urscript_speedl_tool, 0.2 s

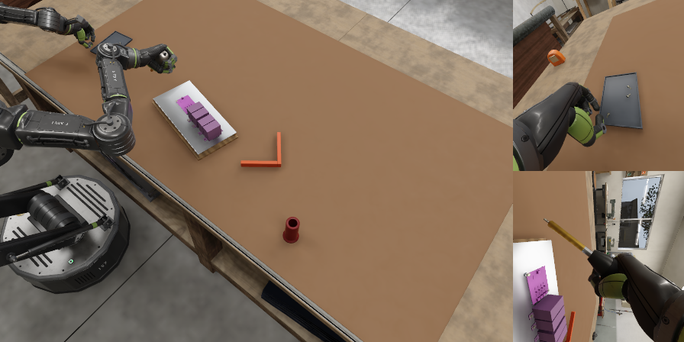R -264 925 986, 74 64 -19, 38 -17 91, 0, tips 36 66 101, 20 36 70, 5 35 70, -9 31 66, -22 30 62. L -661 1068 1297, 21 98 0, -7 2 -100, 1, tips 18 -35 106, 18 -58 108, 6 -43 74, -10 -41 66, -22 -39 59. Base. Camera 1863, 0 84 54, 100 0 0

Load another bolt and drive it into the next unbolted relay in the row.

speedl(in_tool([-0.169, -0.120, 0.094, 0.20, -0.58, -0.16]), a=5) # right
rq_move(255) # right
set_thumb([0.000, 0.000, 0.000]) # right
set_index([0.000, 0.000, 0.000]) # right
set_middle([0.000, 0.000, 0.000]) # right
set_ring([0.000, 0.000, 0.000]) # right
set_little([0.000, 0.000, 0.000]) # right
speedl(in_tool([-0.041, -0.010, 0.046, 0.13, 0.00, -0.13]), a=5) # left
rq_move(253) # left
set_thumb([0.000, 0.000, 0.000]) # left
set_index([0.000, 0.000, 0.000]) # left
set_middle([0.000, 0.000, 0.000]) # left
set_ring([0.000, 0.000, 0.000]) # left
set_little([0.000, 0.000, 0.000]) # left
set_base([0.000, 0.000, 0.00])
